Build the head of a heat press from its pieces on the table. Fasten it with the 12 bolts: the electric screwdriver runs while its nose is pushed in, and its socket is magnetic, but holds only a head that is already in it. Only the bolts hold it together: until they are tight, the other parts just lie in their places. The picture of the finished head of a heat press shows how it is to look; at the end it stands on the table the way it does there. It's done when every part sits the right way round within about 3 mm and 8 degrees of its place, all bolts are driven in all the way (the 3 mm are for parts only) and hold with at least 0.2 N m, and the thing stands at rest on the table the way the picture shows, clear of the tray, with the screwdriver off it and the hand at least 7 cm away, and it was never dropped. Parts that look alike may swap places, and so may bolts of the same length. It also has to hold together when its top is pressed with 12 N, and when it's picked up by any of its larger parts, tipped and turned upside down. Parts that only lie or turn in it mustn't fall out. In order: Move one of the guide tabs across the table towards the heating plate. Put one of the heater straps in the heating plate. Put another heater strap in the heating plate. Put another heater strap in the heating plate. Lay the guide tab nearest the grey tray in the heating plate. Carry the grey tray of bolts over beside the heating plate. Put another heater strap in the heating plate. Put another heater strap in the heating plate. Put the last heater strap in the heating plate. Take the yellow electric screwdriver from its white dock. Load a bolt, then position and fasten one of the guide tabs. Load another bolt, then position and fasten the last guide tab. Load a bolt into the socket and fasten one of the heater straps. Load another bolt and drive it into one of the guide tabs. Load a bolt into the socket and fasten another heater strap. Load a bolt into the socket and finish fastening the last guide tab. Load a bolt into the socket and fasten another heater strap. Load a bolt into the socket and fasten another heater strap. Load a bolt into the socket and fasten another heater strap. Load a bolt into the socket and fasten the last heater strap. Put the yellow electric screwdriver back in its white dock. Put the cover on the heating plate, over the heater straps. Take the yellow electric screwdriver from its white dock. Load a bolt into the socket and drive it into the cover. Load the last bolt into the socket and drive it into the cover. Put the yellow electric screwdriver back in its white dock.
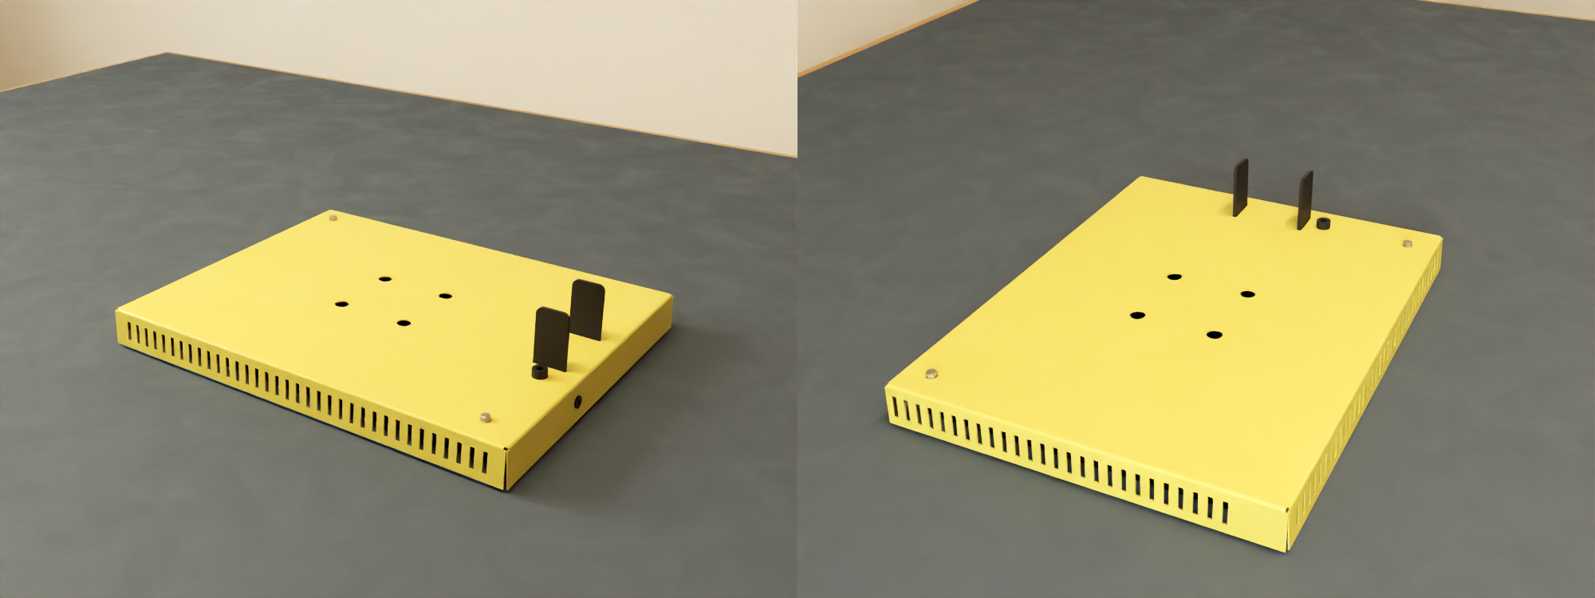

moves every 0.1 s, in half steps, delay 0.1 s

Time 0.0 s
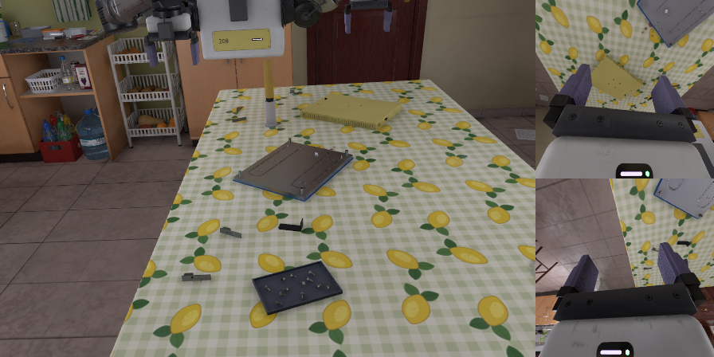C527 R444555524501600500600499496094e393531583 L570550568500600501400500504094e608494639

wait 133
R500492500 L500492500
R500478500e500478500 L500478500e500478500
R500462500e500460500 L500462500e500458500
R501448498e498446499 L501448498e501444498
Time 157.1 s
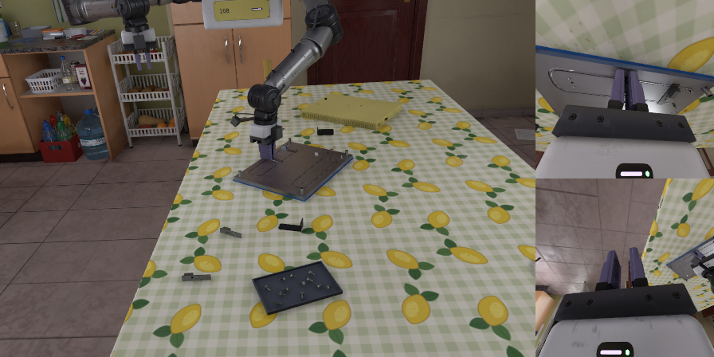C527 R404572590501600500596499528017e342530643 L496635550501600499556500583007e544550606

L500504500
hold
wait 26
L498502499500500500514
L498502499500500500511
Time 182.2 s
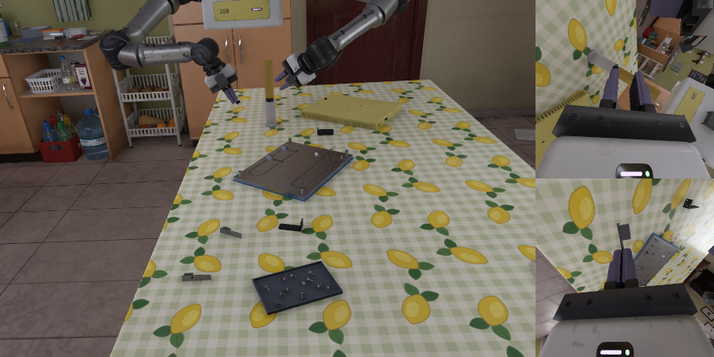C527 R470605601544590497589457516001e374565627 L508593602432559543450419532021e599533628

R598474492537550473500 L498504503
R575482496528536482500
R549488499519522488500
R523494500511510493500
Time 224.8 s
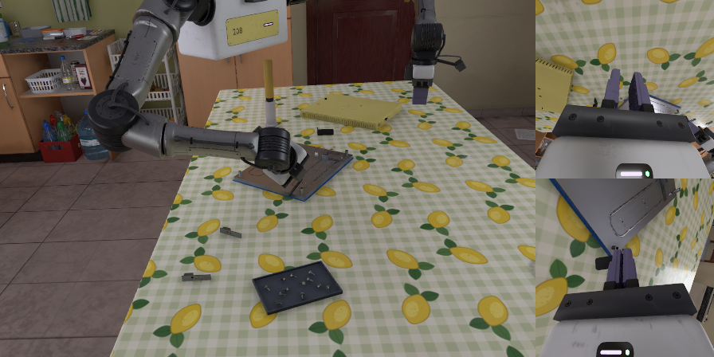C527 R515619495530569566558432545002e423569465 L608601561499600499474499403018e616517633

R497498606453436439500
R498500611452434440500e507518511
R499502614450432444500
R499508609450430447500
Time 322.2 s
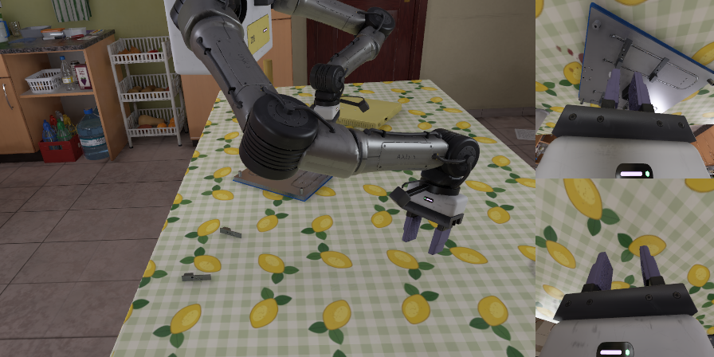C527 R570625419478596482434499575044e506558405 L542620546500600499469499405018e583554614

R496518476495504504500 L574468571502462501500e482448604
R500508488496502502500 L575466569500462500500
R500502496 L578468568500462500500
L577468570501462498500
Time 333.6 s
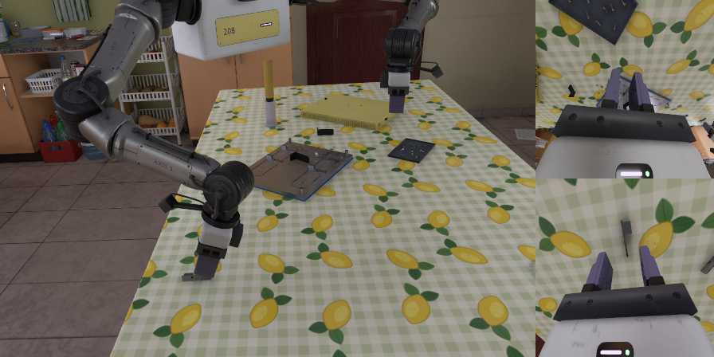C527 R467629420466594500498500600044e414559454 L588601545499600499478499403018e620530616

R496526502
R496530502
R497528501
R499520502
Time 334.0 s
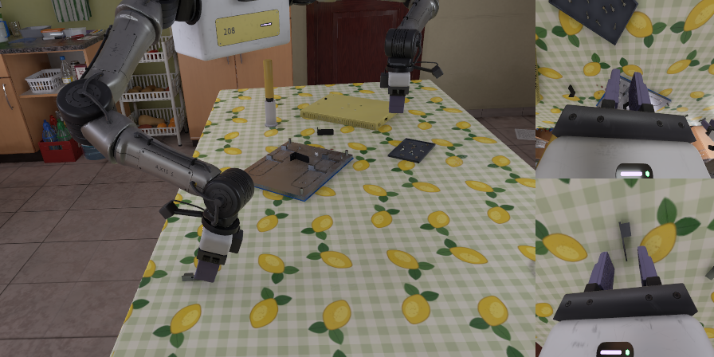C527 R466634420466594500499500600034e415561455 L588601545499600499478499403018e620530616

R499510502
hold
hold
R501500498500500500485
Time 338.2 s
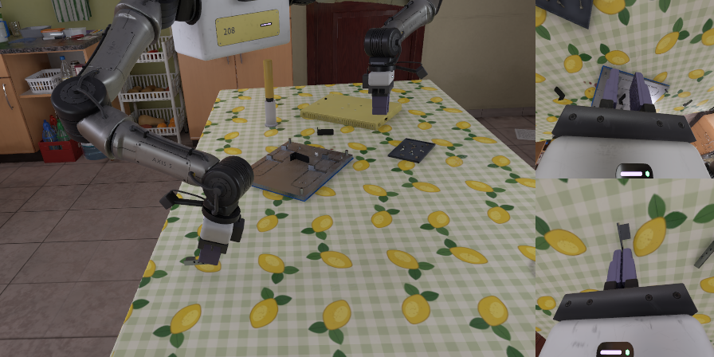C527 R469627423470595504500496600001e412558454 L573598534501599487462488409021e620533604

R562466568527516463500 L407486434476530493500e481518400
R568458574531518460500e481508505 L406486436477530491500
R573454577535518458500 L407484434477528488500
R576450576535520458500 L406480431477528488500
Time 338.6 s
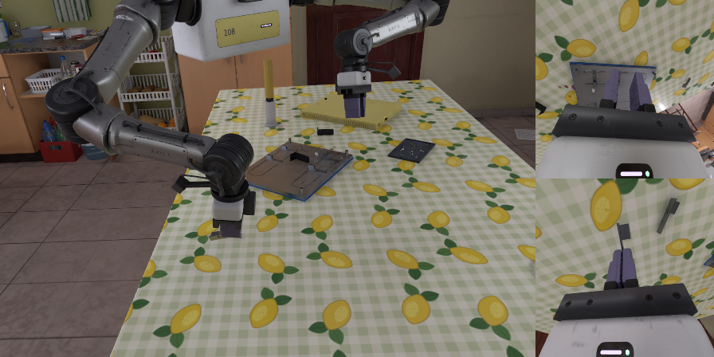C527 R481620436495597523508477597001e409560455 L553595520502595470442477422021e616536583

R575454581537520459500 L405484433477528488500
R577450582537518459500 L406482436478528487500e443506398
R577452582538518457500 L407482437477526484500
R574452578538518457500 L412482437477524484500e433496406
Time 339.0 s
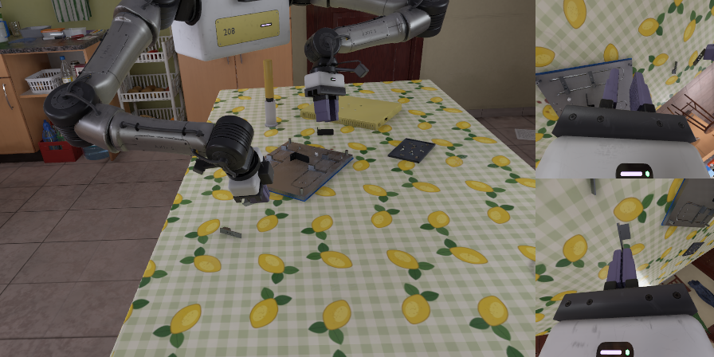C527 R495611450523588542510455588001e408563458 L536592508502590456427472438021e606539561

R569454575537518459500 L425492443482520487500
R567452571536516463500 L442502449486516489500
R560458562531514468500 L462516458491512492500
R549466551525510473500 L479522466494508494500
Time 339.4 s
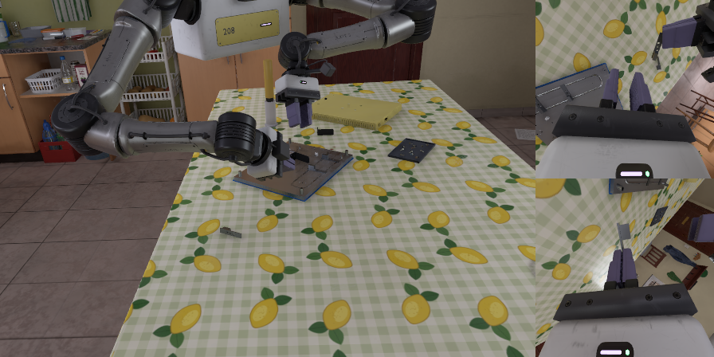C527 R511600468554560559503429570001e408570462 L518589494504582443415473456021e593539544

R533478534518508483500 L490518478
R520486521511504490500 L496512488
R510494511504502493500 L499506495
Le499494497
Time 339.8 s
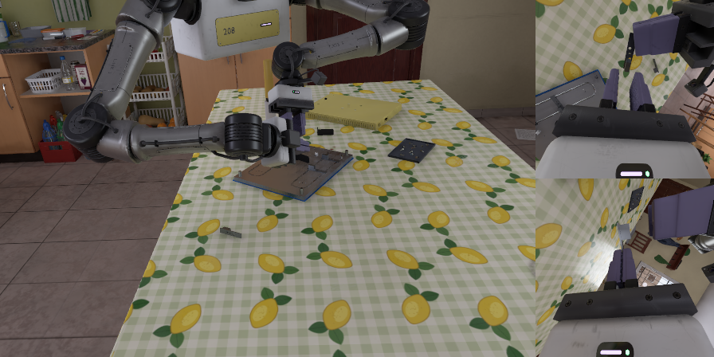C527 R519594476565544562496420560001e410576466 L515593489504580441412474459021e589542541

R500500500
hold
hold
hold
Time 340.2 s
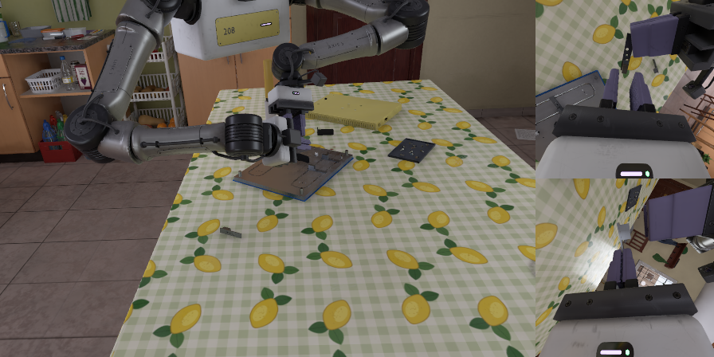C527 R519594476566542562495420560001e410576466 L514593488504580440412474459021e589541541

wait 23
L501502498
L502504497
L502510492
L501514487
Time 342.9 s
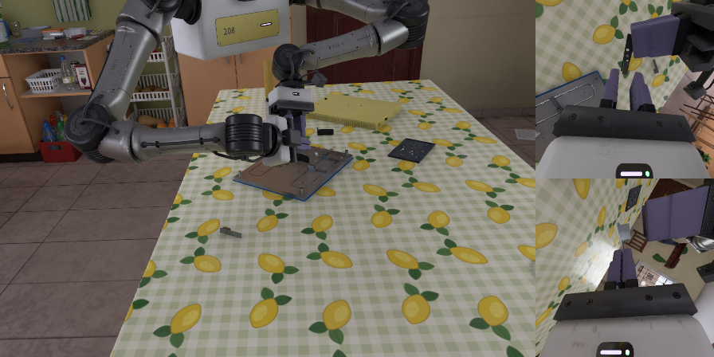C527 R519594476566543562495420560001e410576466 L515594488504580441412474459021e589541541

L501518482
L501518482
L504518486
L503512490
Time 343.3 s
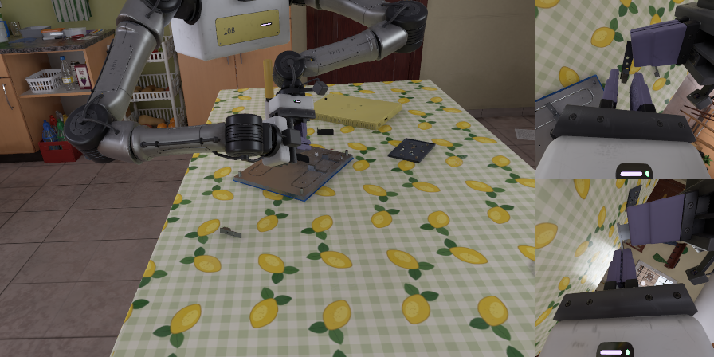C527 R519594476566543562495420560001e410576466 L515598485504580441412474459021e588543541

L501506494
hold
hold
L500500500500500500479
hold
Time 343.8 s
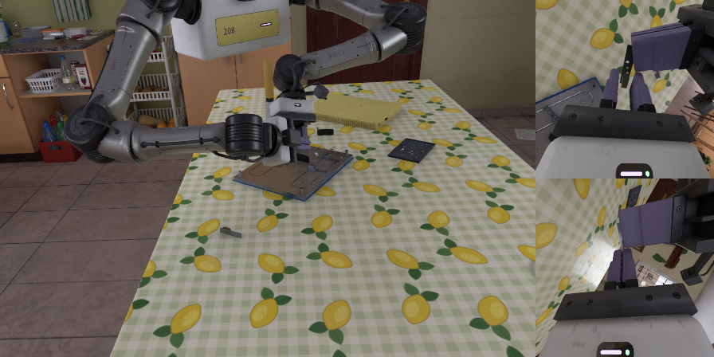C527 R519594476566542562495420560001e410576466 L515599484504580441412474459021e587544541

hold
hold
hold
hold
hold
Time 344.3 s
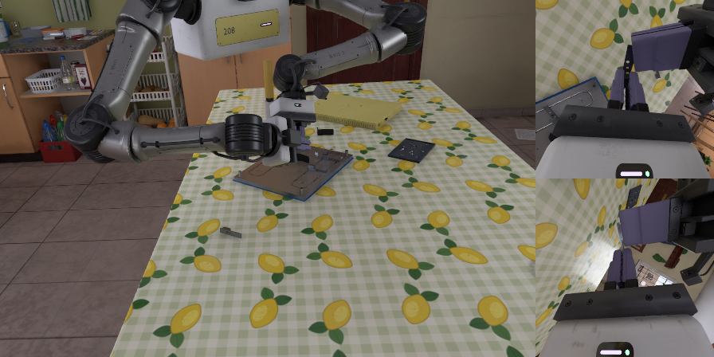C527 R519594476566543562495420560001e410576466 L515599484504580441412474459007e587544541

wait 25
R500500500500500500514
R500500500500500500511
hold
hold
hold
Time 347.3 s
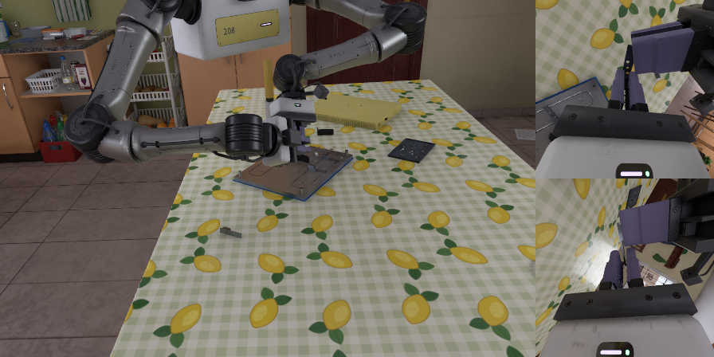C527 R519594476566543562495420560010e410576466 L515599484504580441412474459007e587544541

hold
R498498499
R494496494
R487490487 L503502502
R476484478e479480492 L506504506
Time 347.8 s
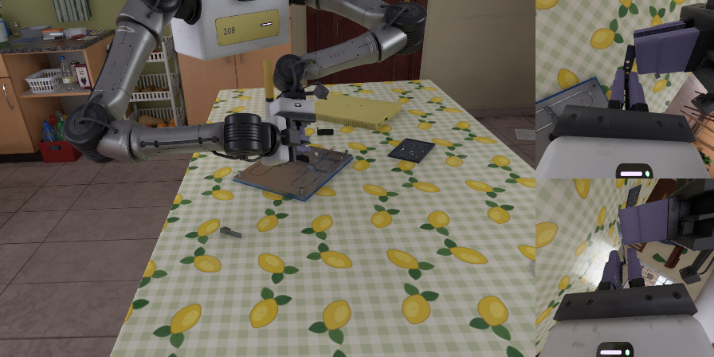C527 R519593476566543562495420560012e409576466 L515599484504580441412474459007e587544541

R468482471499500502500 L506508509
R469486467493498503500 L504510512503498502500
R472494469487496506500 L504518521509494505500
R476504469475494511500 L503530534520488510500e502514508
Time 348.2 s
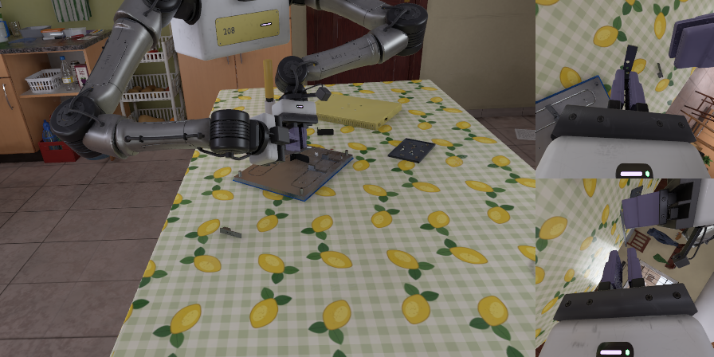C527 R513590470565544562496421561012e405572464 L516600485504581441413474459007e588545542

R476514467461490518500 L499548551531480514500
R471520459448484527500 L496562568543472517500
R466524452441480532500 L496572580551466517500e495548520
R463528449439476535500 L497572582553464516500
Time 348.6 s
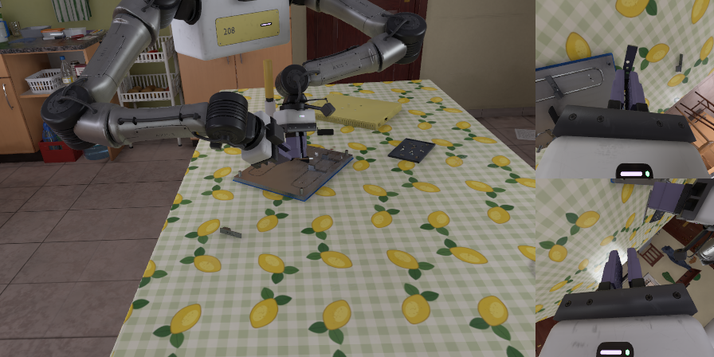C527 R507594462551571549499444583012e404565460 L516611498502593464424478439007e589551545

R461528448439472538500 L497570575548466513500
R464524448442470542500 L498566562538474507500
R469518451449472542500 L498558541527482502500e488534512
R474514458459476536500 L500548523515490502500
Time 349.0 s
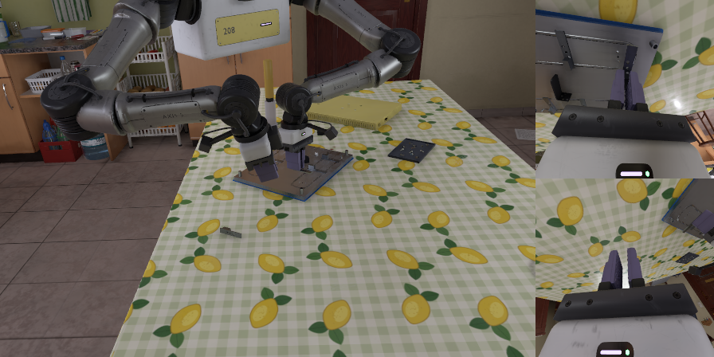C527 R499599451520596520491482598012e409558455 L515626512499600495441496419007e587562550

R479510469470482526500 L499536509506496501500
R484508481480488518500 L500522504502498501500
R490504489489492510500 L499510502
hold
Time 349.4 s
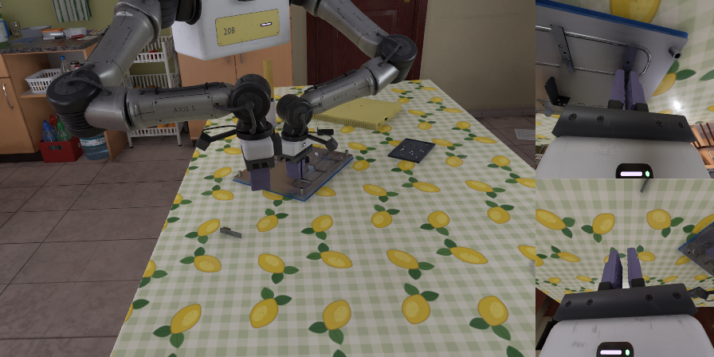C527 R494601445501600501481499598012e413555453 L515632514498600500444499417007e585566552

R501500498499500502500
R500500500 L501500498
hold
hold
hold
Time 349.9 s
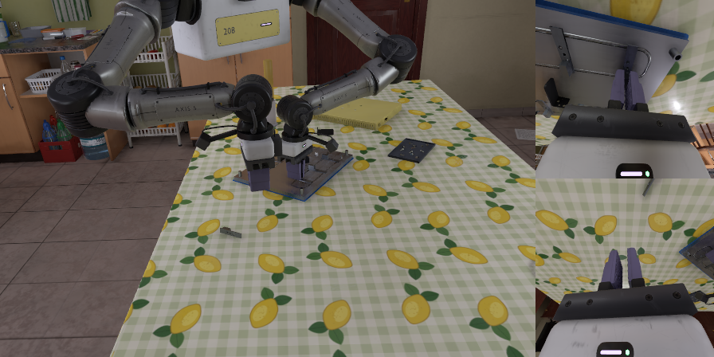C527 R494601444500600501481499598012e414555452 L515633514498600500444499417007e585566552

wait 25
L500504500
L500506500
L500508500
L500508500
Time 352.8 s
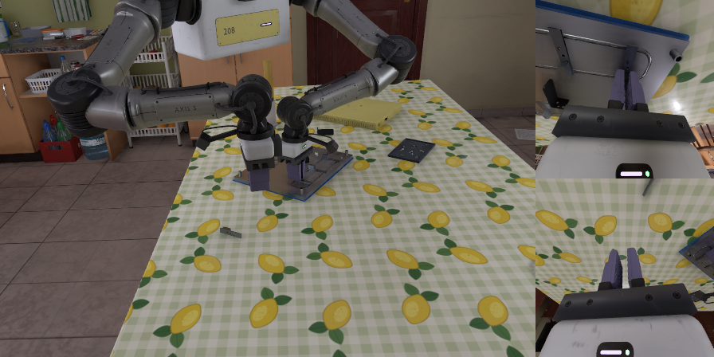C527 R494601444500600501481499598012e413555452 L516634514499600500444499417007e585567552

L499508502
L499506502
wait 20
L500504500500500500514
L500502500500500500511
hold
hold
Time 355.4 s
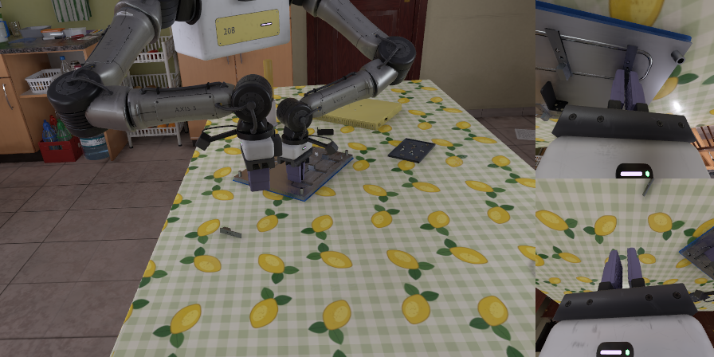C527 R494601444500600501481499598012e413555452 L515635514499600500444499417007e585567552

hold
hold
hold
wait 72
R496500500 L500498500
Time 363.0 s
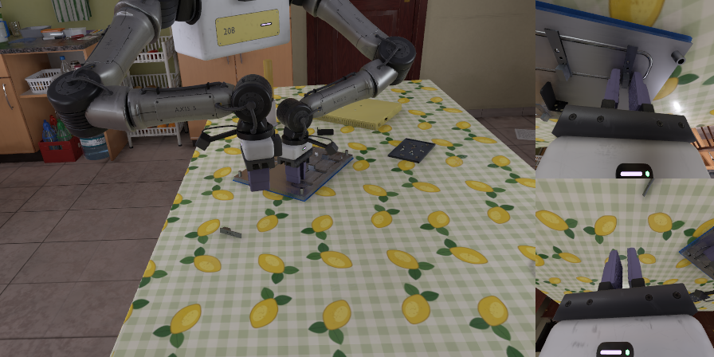C527 R494601444500600501481499598012e413555452 L515635514499600500444499417018e585567552

R483502497502502501500 L500492500
R465506493501506503532 L500484500
R439512489501512505500 L501472498
R416518484503516507500 L504464500e511476493
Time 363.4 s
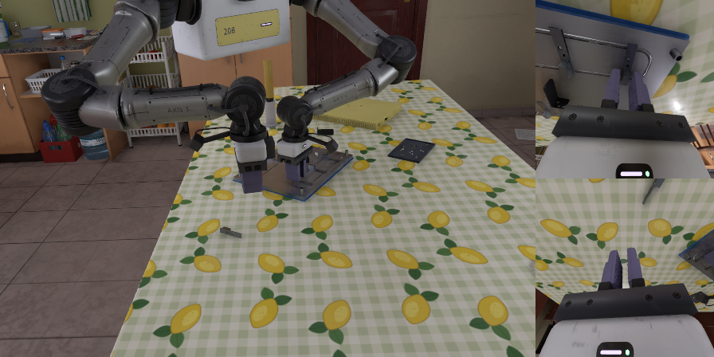C527 R491602444499600501483499598012e410555453 L516633514499600500444499417018e585567552

R399522481505520510500 L512466503
R394526482504524512500 L523474509502498501500
R401530489503528514500 L539478517502496501500
R419534498505528515500 L554478526501494498500
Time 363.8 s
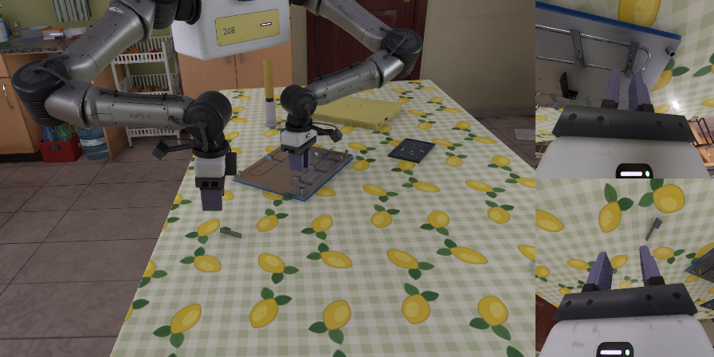C527 R469607440492600505499495600044e396550457 L519626515498600500445499417018e589562552

R445534506505528515500 L571472534501492498500
R470534515502528515500 L585466537500492500500e565462563
R500534523501528517500 L593466540500490500500
R525534532501528517500e540530492 L596468542500490500500
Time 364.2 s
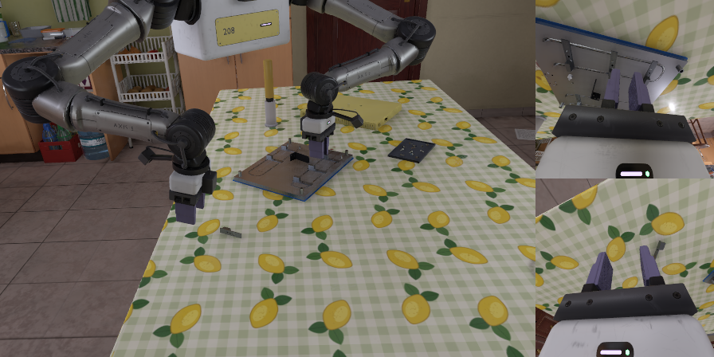C527 R458613441484598509518494598044e390550460 L532621521499600500449499414018e600557563

R549532539500528516500 L593466543500490500500
R564532541501526514500 L591466539500490500500
R573536542502522513500 L593468540501490498500e543454587
R569536540500518512500 L597468537501490498500
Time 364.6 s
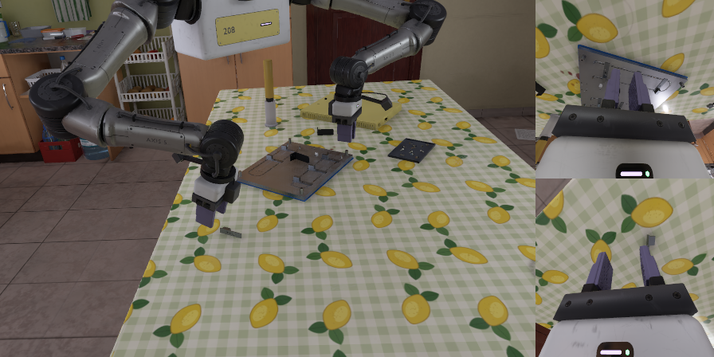C527 R467620449475596514538496592044e401558458 L551614530499600499455499411018e612548581

R556538531498512508500 L597470537500492500500
R537534520499506506500 L592470537502492501500
R517526510 L585470537502490501500
R506514501500502500500 L577470535500490500500e510462576
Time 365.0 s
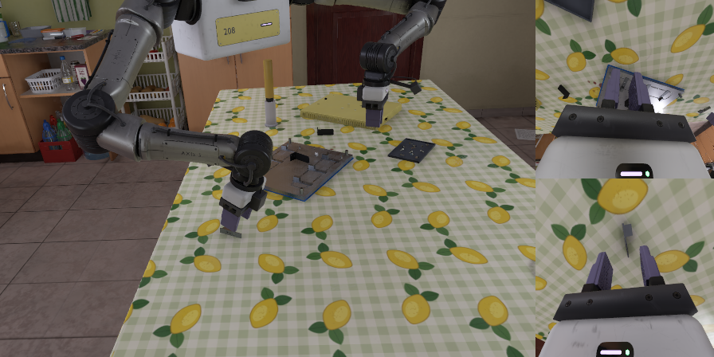C527 R479628456470594517547500588044e414567458 L573606539499600500462499408018e619539600

L566476530500492500500
L551482524
L533488515501496498500
R500500500 L519494507
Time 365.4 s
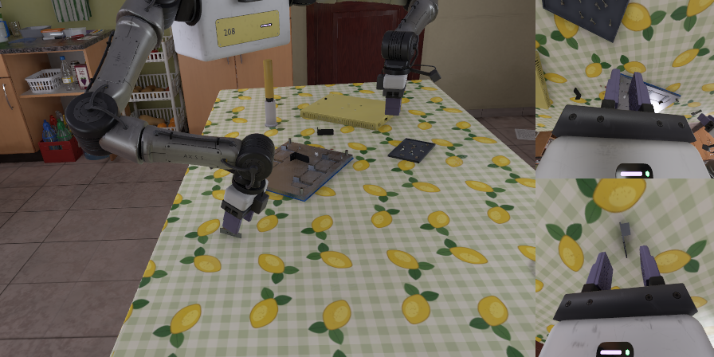C527 R480629456470594517548499588044e415568458 L586601545498600500466499406018e620532614

L508498502
hold
hold
L500500500
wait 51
R500504500500500500471
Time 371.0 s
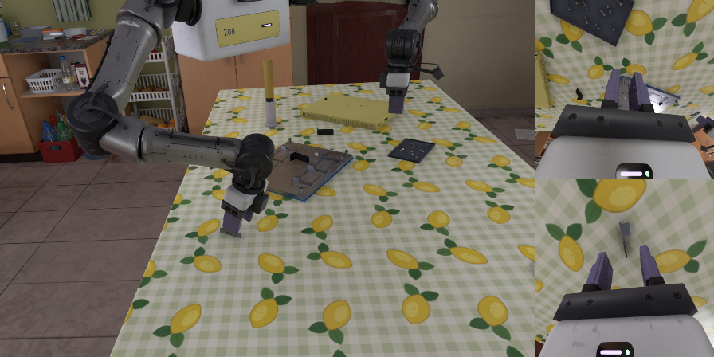C527 R480629456470594517548499588044e415568458 L588601545499600500467500406018e620532617

R500514500
R500526500
R500532500
R500528500
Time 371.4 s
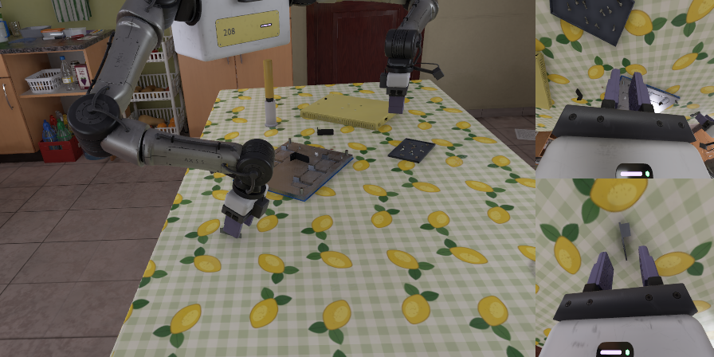C527 R480632456470594517548499588041e415569459 L588601545499600500467500406018e620532616

R500518500
R500510500
hold
hold
